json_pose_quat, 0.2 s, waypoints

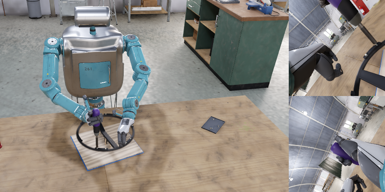R 762 -14 305, 46 79 40, 86 -51 4, 0, tips 67 95 78, 21 30 76, 5 28 63. L 793 54 137, 40 -10 -91, -83 37 -41, 3, tips 17 -33 107, 18 -60 108, 6 -43 74. Base. Camera 1862 -159 1093, -82 24 -52, 25 97 5
{"right": {"position": [0.762, -0.014, 0.305], "rotation": [0.403, -0.469, -0.283, -0.733], "gripper": 0.000, "thumb": [0.067, 0.095, 0.078], "index": [0.021, 0.030, 0.076], "middle": [0.005, 0.028, 0.063]}, "left": {"position": [0.793, 0.054, 0.137], "rotation": [0.144, -0.538, 0.816, -0.156], "gripper": 0.003, "thumb": [0.017, -0.033, 0.107], "index": [0.018, -0.060, 0.108], "middle": [0.006, -0.043, 0.074]}, "base": [0.000, 0.000, 0.000]}

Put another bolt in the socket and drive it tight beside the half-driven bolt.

{"right": {"position": [0.762, -0.013, 0.306], "rotation": [0.402, -0.472, -0.285, -0.731], "thumb": [0.064, 0.095, 0.080], "index": [0.022, 0.031, 0.066], "middle": [0.006, 0.033, 0.057]}, "left": {"position": [0.792, 0.053, 0.137], "rotation": [0.146, -0.535, 0.817, -0.158], "gripper": 0.004, "thumb": [0.017, -0.033, 0.106], "index": [0.018, -0.061, 0.108]}, "base": [0.000, 0.001, 0.000]}
